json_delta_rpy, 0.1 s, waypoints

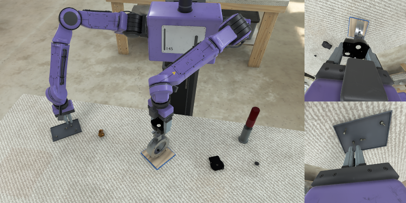R 381 -565 40, -5 -2 -100, 49 -87 -1, 9. L 516 -67 238, -1 0 -100, -67 -74 0, 68. Camera 1136 -5 1008, -69 -10 -72, -12 99 -3

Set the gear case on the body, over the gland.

{"right": {"position": {"x": 0.5, "y": 0.6, "z": 1.1}, "rotation": {"roll": 0.0, "pitch": 0.0, "yaw": 0.1}}, "left": {"position": {"x": -0.2, "y": -1.9, "z": 0.7}, "rotation": {"roll": -0.2, "pitch": -0.1, "yaw": 0.0}, "grip": 0.62}}
